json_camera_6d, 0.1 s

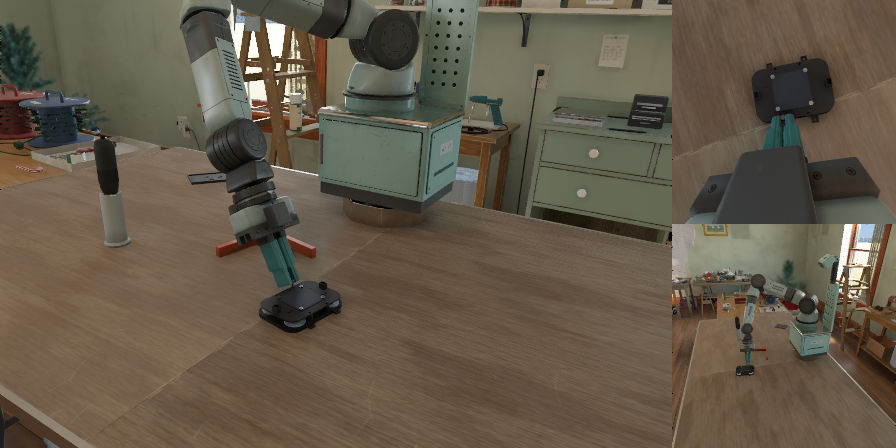R -79 85 820, 36 93 1, -67 26 -70, 6. Camera 414, 3 -93 -37
{"arm": {"position": [-0.079, 0.085, 0.820], "rotation": [0.654, -0.243, -0.716, -0.666, 0.262, -0.698], "gripper": 0.006}}

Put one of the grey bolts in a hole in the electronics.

{"arm": {"position": [-0.077, 0.086, 0.820], "rotation": [0.654, -0.243, -0.716, -0.667, 0.262, -0.698], "gripper": 0.000}}
